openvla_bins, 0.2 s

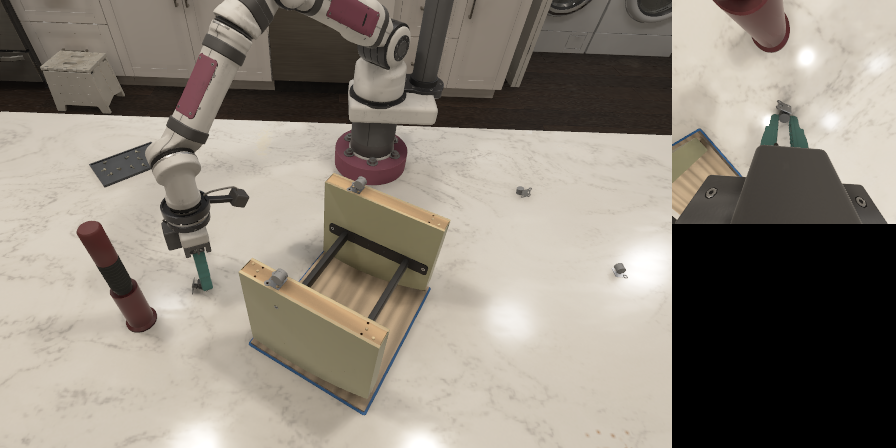R -230 95 718, -4 74 67, -42 -62 66, 14. Camera 610, 4 -69 -72

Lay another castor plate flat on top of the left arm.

129 123 121 128 128 128 0
